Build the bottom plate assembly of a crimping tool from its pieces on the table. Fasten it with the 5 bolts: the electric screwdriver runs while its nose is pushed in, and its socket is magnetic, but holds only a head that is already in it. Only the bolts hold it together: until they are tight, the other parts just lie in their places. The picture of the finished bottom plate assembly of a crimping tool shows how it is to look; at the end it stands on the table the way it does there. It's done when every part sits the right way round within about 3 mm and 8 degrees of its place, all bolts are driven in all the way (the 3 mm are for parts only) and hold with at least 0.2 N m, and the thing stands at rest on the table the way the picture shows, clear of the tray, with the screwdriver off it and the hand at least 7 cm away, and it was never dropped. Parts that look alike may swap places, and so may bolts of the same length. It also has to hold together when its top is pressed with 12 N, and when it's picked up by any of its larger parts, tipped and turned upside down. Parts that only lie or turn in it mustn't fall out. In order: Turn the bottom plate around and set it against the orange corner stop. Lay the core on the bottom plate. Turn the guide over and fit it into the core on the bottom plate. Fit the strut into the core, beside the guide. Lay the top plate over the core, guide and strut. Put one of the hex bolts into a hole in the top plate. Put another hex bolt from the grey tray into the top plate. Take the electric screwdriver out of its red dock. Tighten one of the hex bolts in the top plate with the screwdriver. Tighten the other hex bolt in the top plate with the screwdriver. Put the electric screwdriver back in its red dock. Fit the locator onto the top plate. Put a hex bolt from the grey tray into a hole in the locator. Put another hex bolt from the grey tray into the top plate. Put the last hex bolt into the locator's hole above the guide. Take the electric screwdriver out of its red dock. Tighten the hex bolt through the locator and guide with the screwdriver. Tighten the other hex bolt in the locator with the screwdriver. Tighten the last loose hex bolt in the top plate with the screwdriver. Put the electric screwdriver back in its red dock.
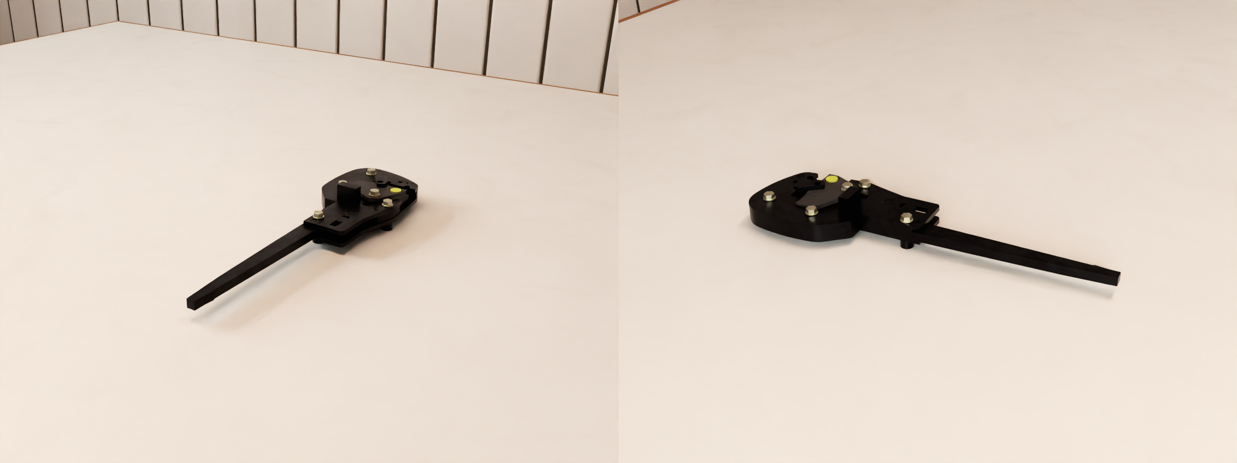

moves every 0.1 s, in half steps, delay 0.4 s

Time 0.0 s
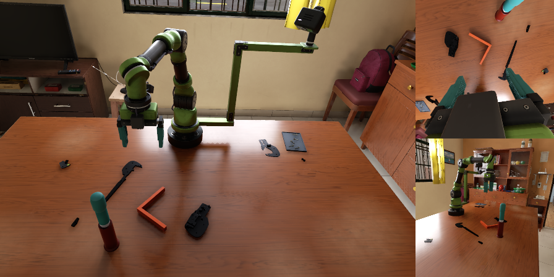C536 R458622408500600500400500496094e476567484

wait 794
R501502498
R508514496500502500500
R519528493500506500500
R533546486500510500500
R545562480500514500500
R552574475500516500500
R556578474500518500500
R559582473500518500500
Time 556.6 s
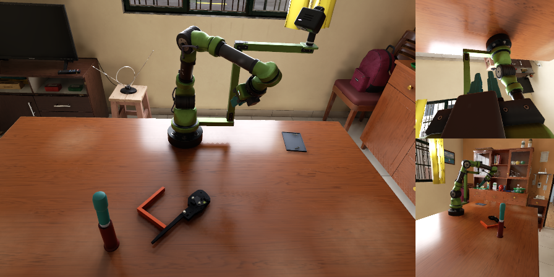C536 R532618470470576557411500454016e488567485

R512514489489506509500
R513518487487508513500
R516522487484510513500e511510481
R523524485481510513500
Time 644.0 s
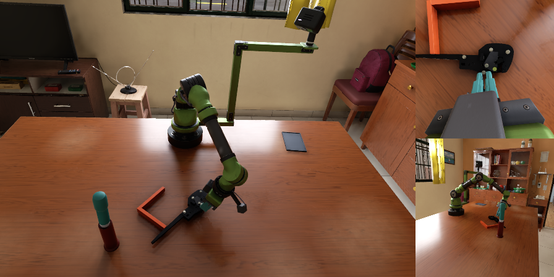C536 R506685402464592519546500589008e493594450

hold
hold
hold
hold
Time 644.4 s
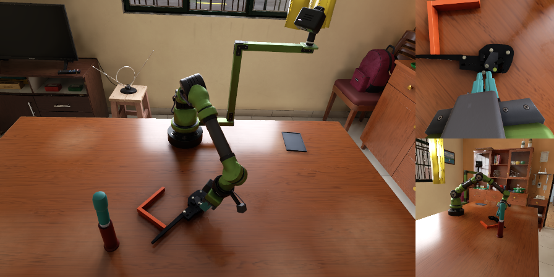C536 R505684402464592519546500589008e493594450

hold
R500502500
R500504500
R500506500
R500508500
R500508500
R500508500
R500508500
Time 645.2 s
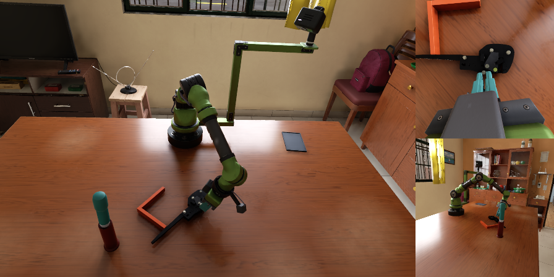C536 R505685402464592519546500589008e493594450

R500510500
hold
hold
R500500500
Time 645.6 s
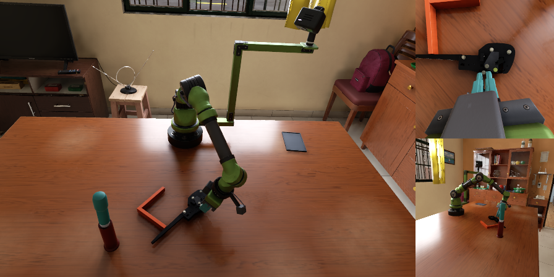C536 R505687402464592519546500589008e493595450

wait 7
R500500500500500500515
R500500500500500500508
hold
hold
hold
hold
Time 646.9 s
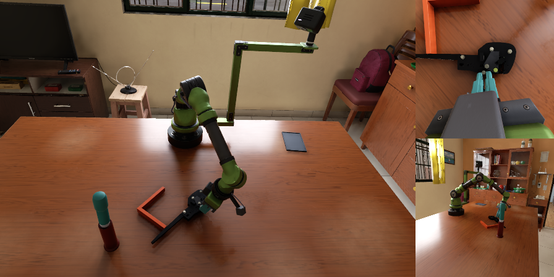C536 R505688402464592519546500589008e493595449

hold
hold
hold
hold
hold
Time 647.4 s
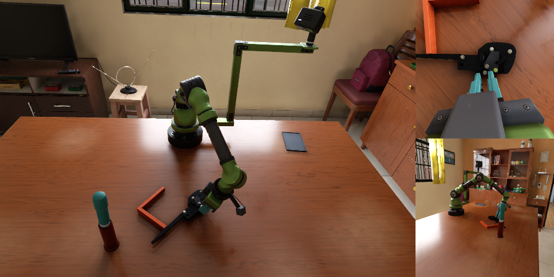C536 R505688402464592519546500589016e493595449

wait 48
R500490500
R499474502
R490456497498496499500
R476442491498488499500
R457440483500478500500
R440444476501468498506
R426446470500462497500
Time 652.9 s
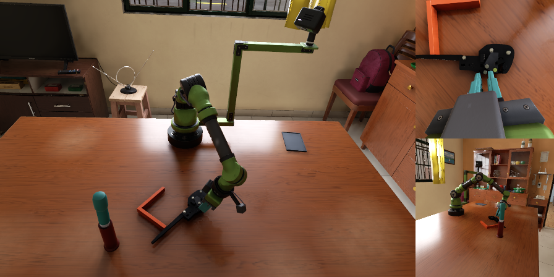C536 R505683402465592518545500589016e492592451

R420444467498460499522
R418444468498458499500e457474527
R418446470501458498533
R419444469501458498500
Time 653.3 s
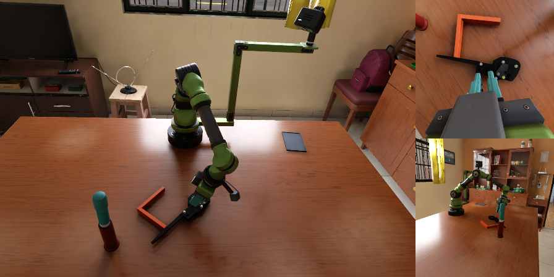C536 R495672398463592511529500596016e489587455

R422444469500458497513
R423444467500458497500
R424444466501458498500
R429450469501460498500
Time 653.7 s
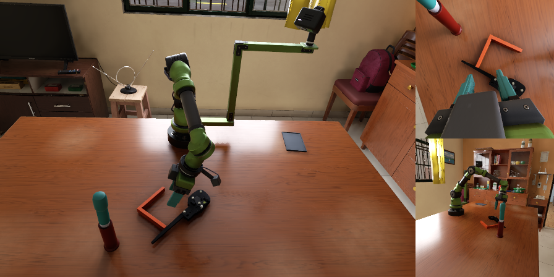C536 R477660391463593500498500600056e480581461

R434454476500462500500
R443460481500468500500
R452466483501474498504
R465476486501482498500
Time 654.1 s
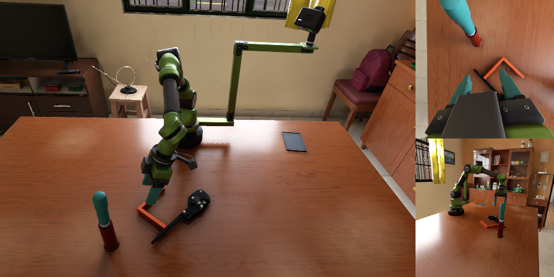C536 R461648384467594489467500594065e473578466

R476486491500488500500
R488494495
R497498497500498500497
hold
